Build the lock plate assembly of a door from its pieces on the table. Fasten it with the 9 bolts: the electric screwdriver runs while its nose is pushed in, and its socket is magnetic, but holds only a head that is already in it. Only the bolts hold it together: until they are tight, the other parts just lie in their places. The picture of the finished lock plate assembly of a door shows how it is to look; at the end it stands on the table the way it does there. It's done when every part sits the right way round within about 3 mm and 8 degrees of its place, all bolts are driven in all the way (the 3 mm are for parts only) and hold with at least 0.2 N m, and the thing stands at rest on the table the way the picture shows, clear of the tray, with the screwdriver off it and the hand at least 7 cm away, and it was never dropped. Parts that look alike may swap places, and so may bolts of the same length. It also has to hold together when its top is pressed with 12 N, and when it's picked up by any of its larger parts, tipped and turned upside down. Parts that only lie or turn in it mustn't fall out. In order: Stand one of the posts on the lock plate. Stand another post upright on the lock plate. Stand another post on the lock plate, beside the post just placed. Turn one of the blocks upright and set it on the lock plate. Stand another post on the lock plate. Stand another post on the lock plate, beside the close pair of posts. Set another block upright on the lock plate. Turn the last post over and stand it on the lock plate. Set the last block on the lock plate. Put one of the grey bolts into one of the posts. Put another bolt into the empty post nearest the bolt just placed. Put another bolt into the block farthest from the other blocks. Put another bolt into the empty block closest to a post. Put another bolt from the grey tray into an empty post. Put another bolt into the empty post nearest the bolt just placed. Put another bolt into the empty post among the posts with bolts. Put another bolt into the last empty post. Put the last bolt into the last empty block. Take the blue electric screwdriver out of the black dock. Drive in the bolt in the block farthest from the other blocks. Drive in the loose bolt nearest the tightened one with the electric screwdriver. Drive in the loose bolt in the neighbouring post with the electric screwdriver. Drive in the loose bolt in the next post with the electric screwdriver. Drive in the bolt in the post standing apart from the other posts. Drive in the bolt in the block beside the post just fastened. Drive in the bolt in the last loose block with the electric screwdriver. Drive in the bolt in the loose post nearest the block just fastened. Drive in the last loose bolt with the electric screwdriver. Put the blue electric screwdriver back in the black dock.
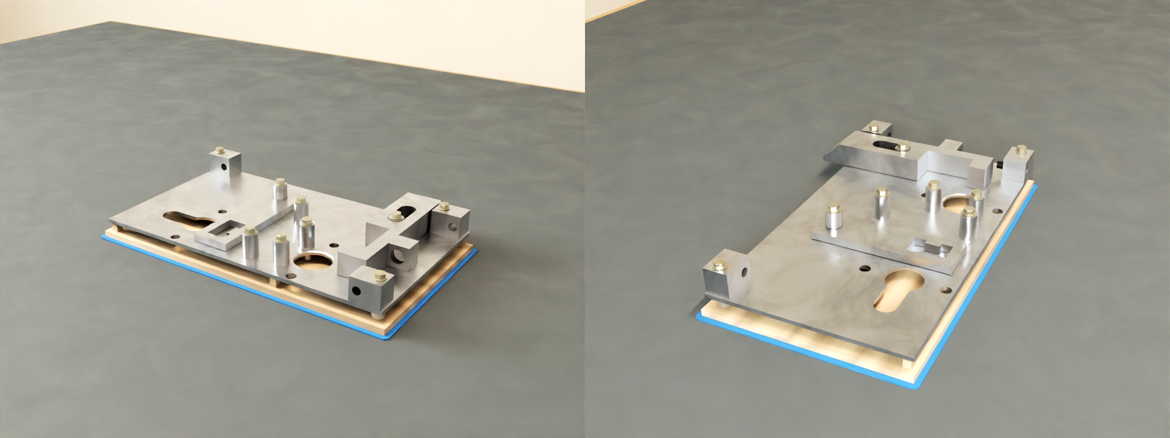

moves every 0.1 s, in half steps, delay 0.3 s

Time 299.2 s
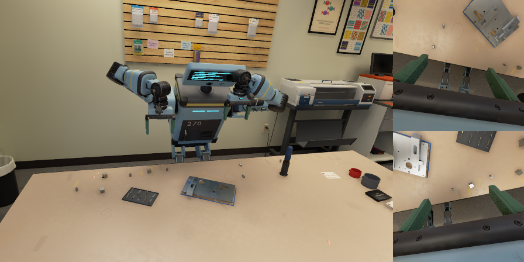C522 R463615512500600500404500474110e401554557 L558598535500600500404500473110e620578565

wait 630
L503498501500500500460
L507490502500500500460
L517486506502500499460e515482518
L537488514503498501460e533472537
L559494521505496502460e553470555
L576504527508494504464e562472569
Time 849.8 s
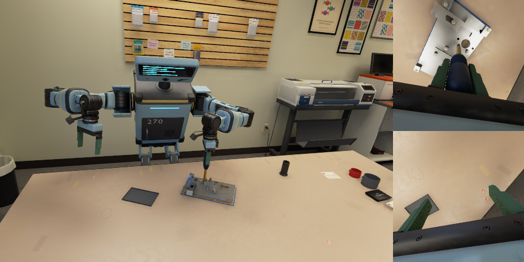C522 R386629484491598485414500550110e327586535 L523646505499600499490501600034e575602561

L500510500
hold
hold
hold
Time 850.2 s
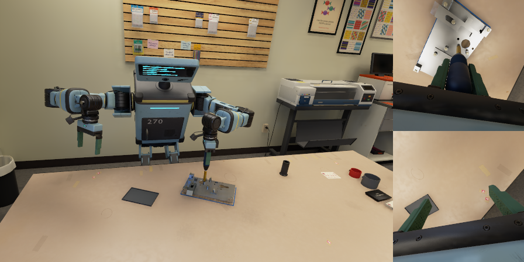C522 R386629484491598485414500550110e327586535 L523647505499600499490501600034e575603561

hold
hold
L500510500
hold
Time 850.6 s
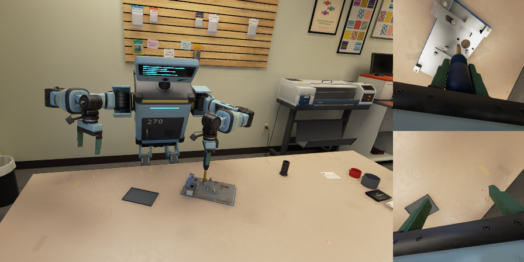C522 R386629484491598485414500550110e327586535 L523647505499600499490501600034e575603561

L500510500
L502512499
hold
hold
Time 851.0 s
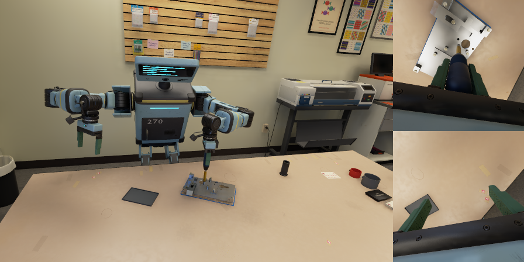C522 R386629484491598485414500550110e327586535 L523647505499600499490501600034e575603561

L501510502
L501512502
hold
hold
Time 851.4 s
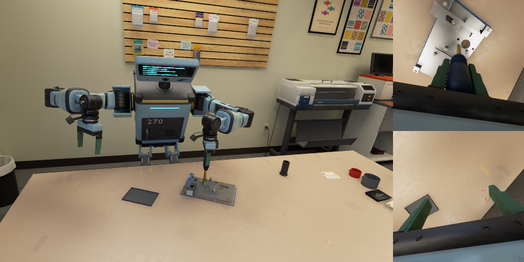C522 R386629484491598485414500550110e327586535 L523648505499600499491501600034e575603561

L502512499
hold
hold
L500512500
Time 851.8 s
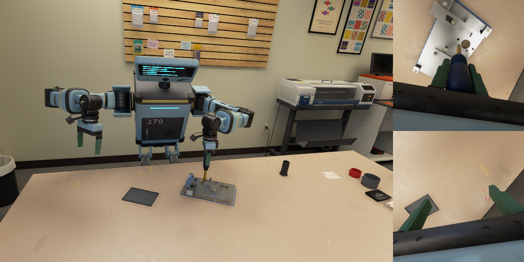C522 R386629484491598485414500550110e327586535 L523648505499600499490501600034e575603561

hold
hold
hold
L503512501
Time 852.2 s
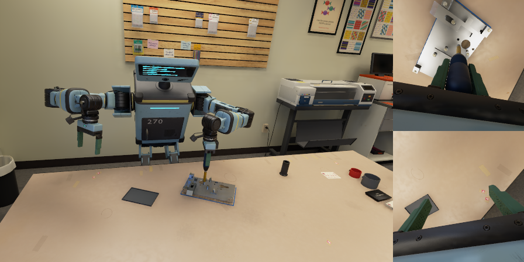C522 R386629484491598485414500550110e327586535 L523648505499600499490501600034e575603561

hold
hold
hold
L500514500
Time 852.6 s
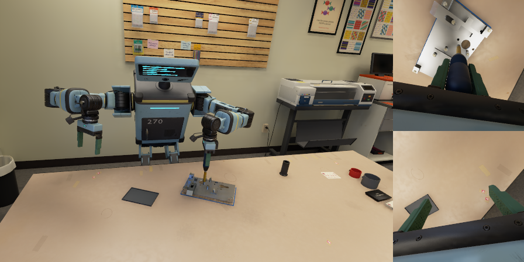C522 R386629484491598485414500550110e327586535 L523648505499600499490501600034e575603561

hold
hold
L503512501
hold
hold
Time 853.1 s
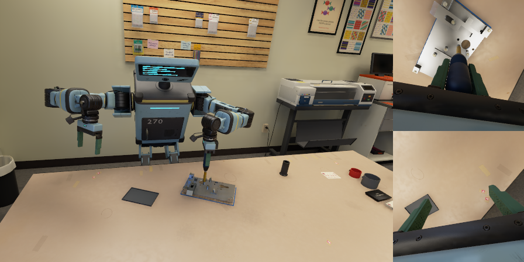C522 R386629484491598485414500550110e327586535 L523648505499600499490501600034e575603561

hold
Le482592496
hold
hold
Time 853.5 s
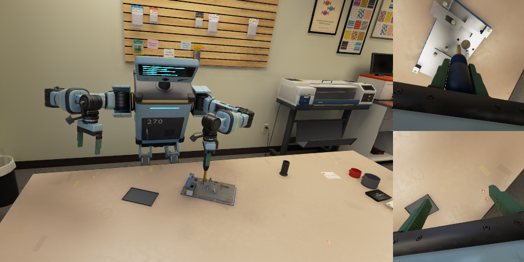C522 R386629484491598485414500550110e327586535 L523648505499600499490501600034e575603561

hold
L500504500
L500494500e502484499
L495476498e502460495
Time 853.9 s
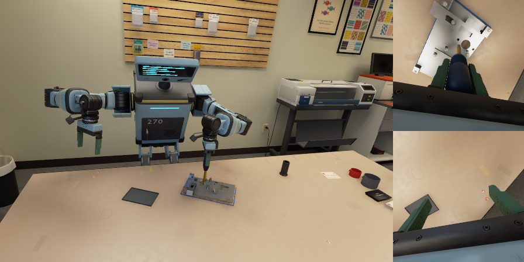C522 R386630484491598485414500550110e327586535 L523648505499600499490501600034e573614561

L488458496e501442491
L467446487e485432478
L450456474e465444464
L441474467
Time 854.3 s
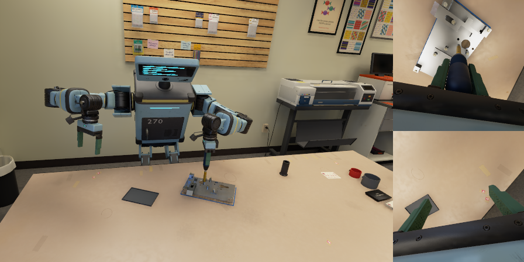C522 R386629484491598485414500550110e327586535 L523647505500600499490501600034e573611560

L446492469
L460504479
L476508488
L490508495
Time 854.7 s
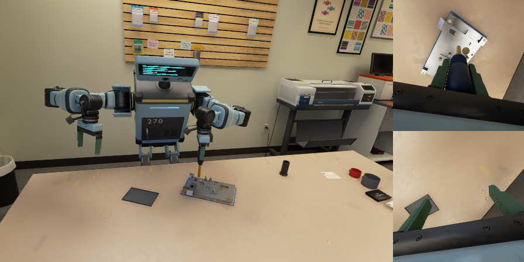C522 R386630484491598485414500550110e327586535 L513638500499600499490501600034e567600553

hold
hold
hold
hold
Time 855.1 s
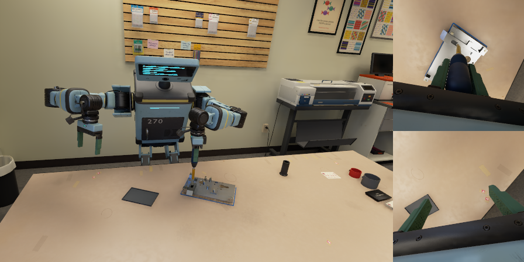C522 R386629484491598485414500550110e327586535 L507639497499600499490501600034e562600550

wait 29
L503498497
L505500496
L504502499
L502506499
L500508500
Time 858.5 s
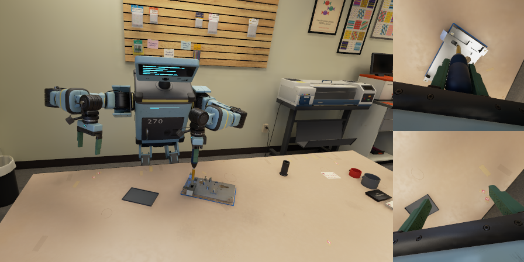C522 R386630484491598485414500550110e327586535 L508639496499600499490501600034e562600550

L500510500
L500510500
L499508498
L499506498
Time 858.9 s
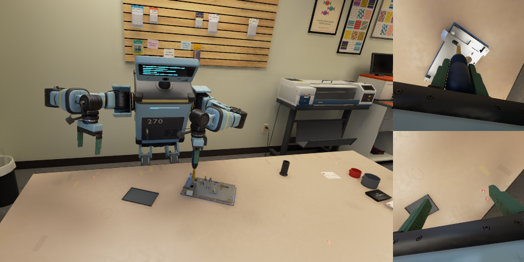C522 R386630484491598485414500550110e327586535 L508641496499600499490501600034e562601550

L498506501
L498504501
L500502500
hold
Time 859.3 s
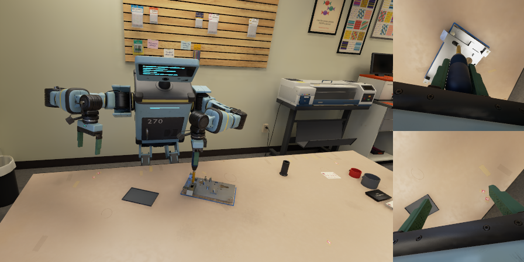C522 R386630484491598485414500550110e327586535 L508643496499600499490501600034e562602550

L501500502
hold
hold
hold
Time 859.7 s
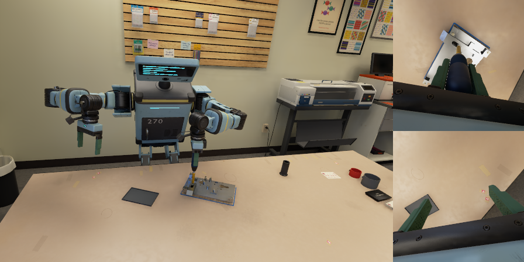C522 R386630484491598485414500550110e327586535 L508644496499600499490501600034e562603550

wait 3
L500500500
L500502500
L498502501
hold
L498500501
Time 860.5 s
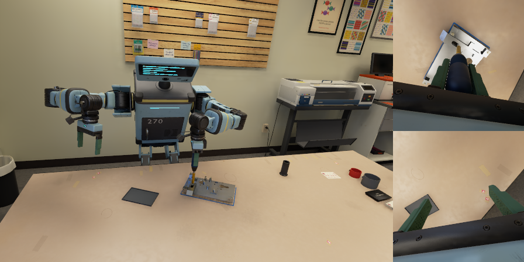C522 R386630484491598485414500550110e327586535 L508644496499600499490501600034e562603550

L500502500
L498504501
L498504501
hold
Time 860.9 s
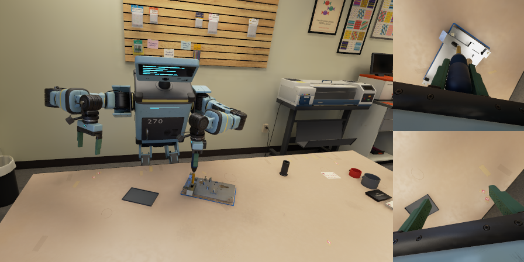C522 R386630484491598485414500550110e327586535 L508645496499600499490501600034e562603550

L500500500
hold
hold
hold
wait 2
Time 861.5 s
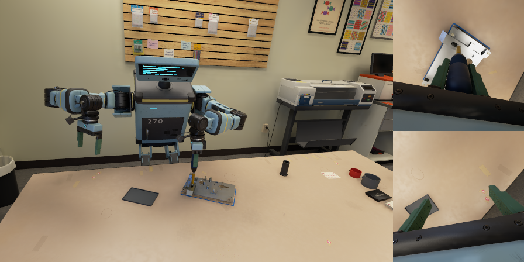C522 R386630484491598485414500550110e327586535 L508646496500600499490501600034e562603550

hold
L500504500
L500506500
L500510500
hold
L501508502
L501508502
L501510502
L501510502
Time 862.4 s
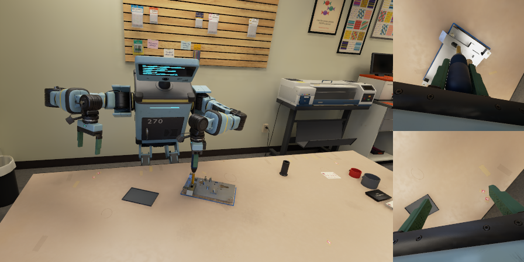C522 R386629484491598485414500550110e327586535 L508646496499600499490501600034e562604550

L501510502
hold
L501510502
hold
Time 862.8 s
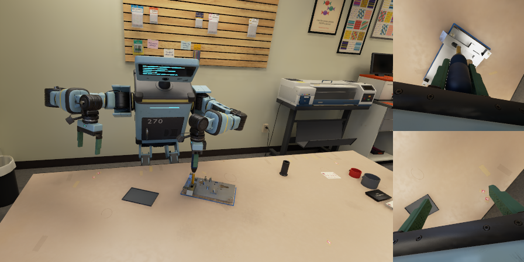C522 R386629484491598485414500550110e327586535 L508646496499600498490501600034e562604550

hold
hold
hold
L501510502
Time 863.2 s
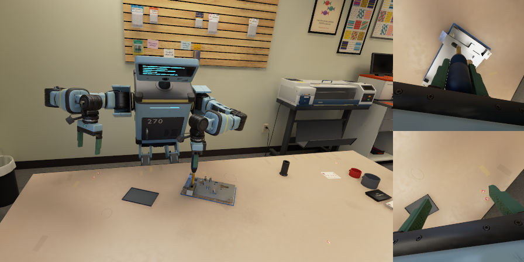C522 R386629484491598485414500550110e327586535 L508647496499600498490502600034e563604550

Le493526498
hold
L501512502
L501512502
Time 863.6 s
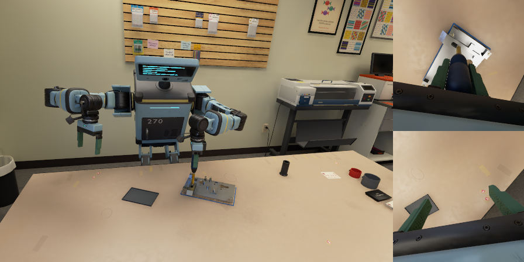C522 R386629484491598485414500550110e327586535 L508647496499600498490502600034e563604550

hold
L500510500
hold
hold
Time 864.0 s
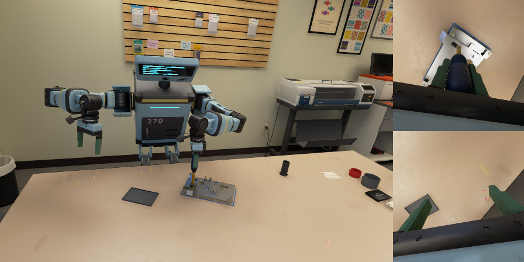C522 R386629484491598485414500550110e327586535 L508647496499600498490502600034e562607550

L501512502
hold
hold
hold
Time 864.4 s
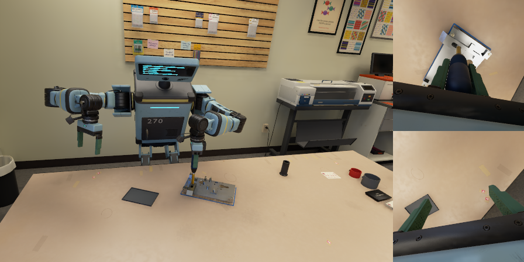C522 R386629484491598485414500550110e327586535 L508647496499600498490502600034e562607550

hold
hold
hold
hold
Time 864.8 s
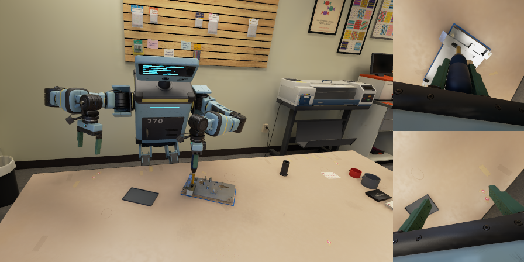C522 R386629484491598485414500550110e327586535 L508647496499600498490502600034e562607550

L501510502
hold
hold
L501512502
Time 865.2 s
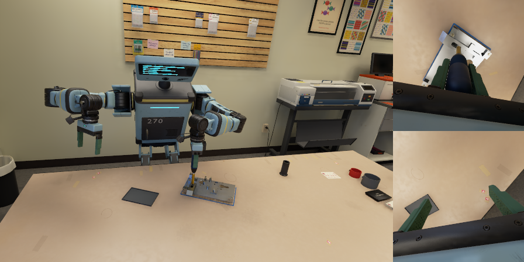C522 R386629484491598485414500550110e327586535 L508647496499600498490502600034e562607550

hold
hold
hold
hold
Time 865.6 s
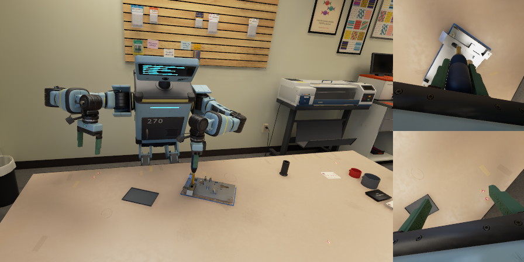C522 R386629484491598485414500550110e327586535 L508647496499600498490502600034e562607550

L501514502
hold
L501512502
hold
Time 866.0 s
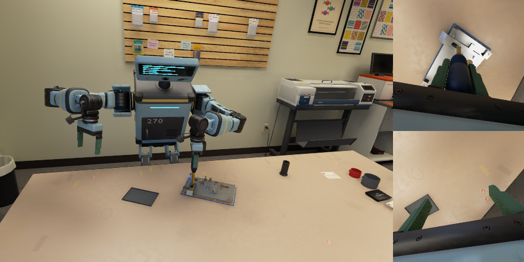C522 R386629484491598485414500550110e327586535 L508647496499600498490502600034e562607550

hold
hold
hold
hold
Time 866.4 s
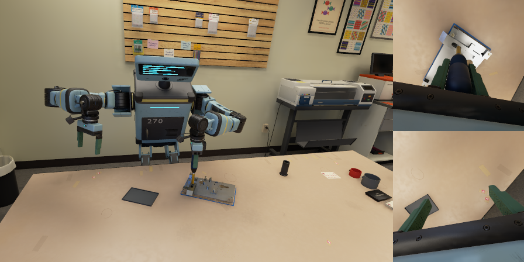C522 R386629484491598485414500550110e327586535 L508647496499600498490502600034e562607550

hold
hold
hold
hold
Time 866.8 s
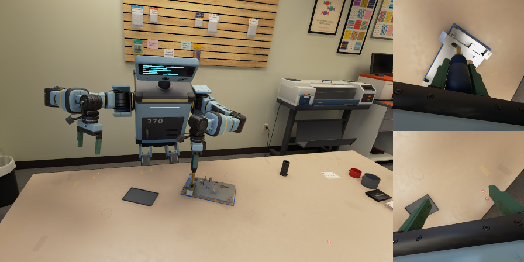C522 R386629484491598485414500550110e327586535 L508647496499600498490502600034e562607550

Le491542499
hold
L501512502
hold
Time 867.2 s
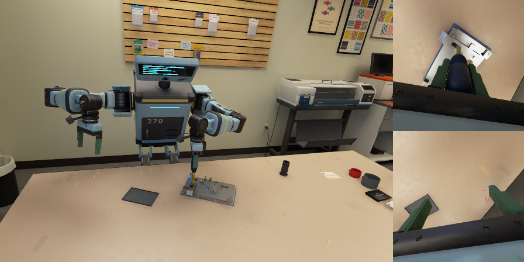C522 R386629484491598485414500550110e327586535 L508647496499600498490502600034e562607550

L501514502
L501512502504500500500
hold
hold
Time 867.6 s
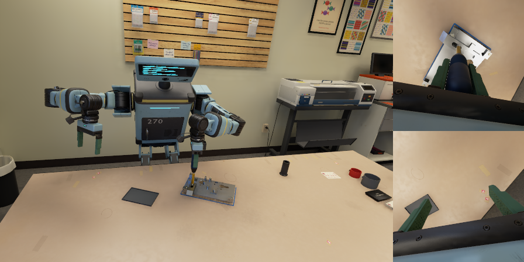C522 R386629484491598485414500550110e327586535 L508646496499600498490502599034e561611550

hold
hold
hold
hold
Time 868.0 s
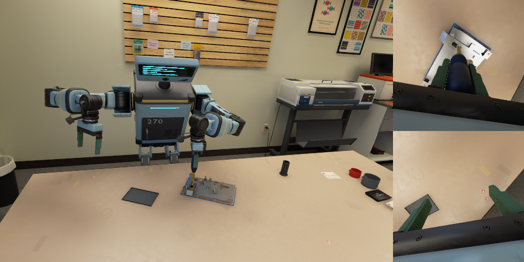C522 R386629484491598485414500550110e327586535 L508646496499600498490502599034e561611550

hold
hold
hold
hold
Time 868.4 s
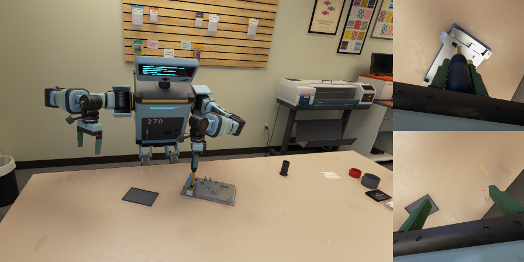C522 R386629484491598485414500550110e327586535 L508646496499600498490502599034e561611550

hold
hold
hold
L499514503
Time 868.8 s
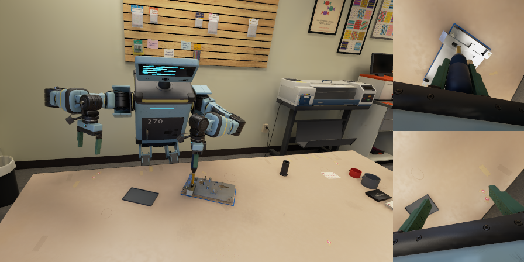C522 R386629484491598485414500550110e327586535 L508646496499600498490502599034e561611550

hold
L499512503
hold
hold
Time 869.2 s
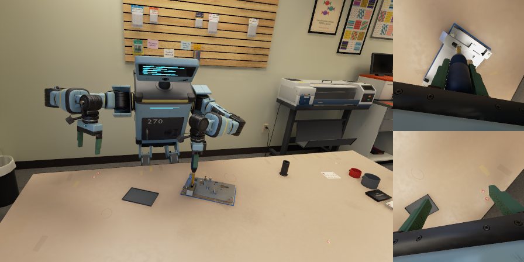C522 R386629484491598485414500550110e327586535 L508646496499600498490502599034e561611550

hold
hold
hold
hold
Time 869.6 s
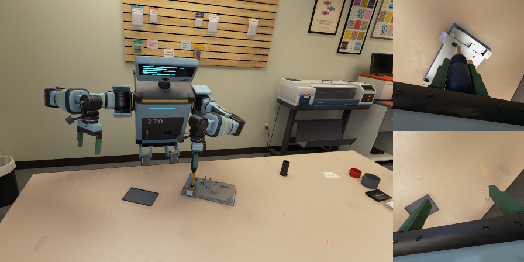C522 R386629484491598485414500550110e327586535 L508646496499600498490502599034e561611550

hold
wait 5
Le492526501
hold
hold
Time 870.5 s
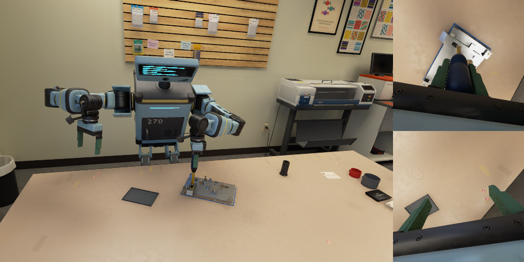C522 R386629484491598485414500550110e327586535 L508646496499600498490502599034e561611550

hold
hold
hold
hold
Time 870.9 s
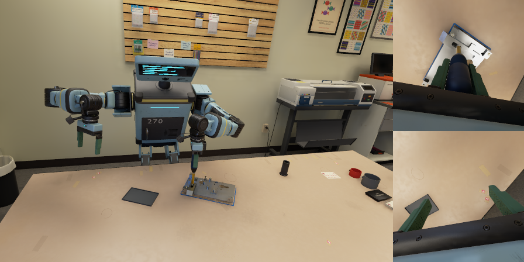C522 R386629484491598485414500550110e327586535 L508646496499600498490502599034e560614550

hold
hold
hold
hold
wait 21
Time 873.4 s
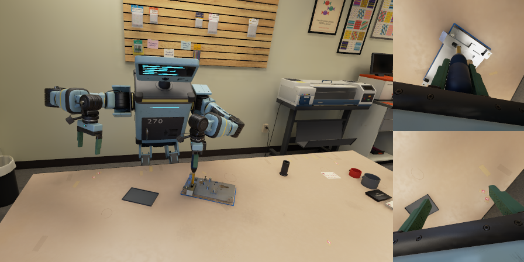C522 R386629484491598485414500550110e327586535 L508646496499600498490502599034e560614550

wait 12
L501508504
L501502504e504492500
L501498504e506482500
L500498504
L499498503e502484499
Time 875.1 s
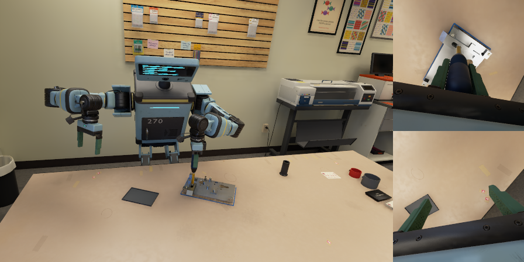C522 R386629484491598485414500550110e327586535 L508646496499600498490502600034e560614550

L498494501
Le504478500
L500496500
L500496500
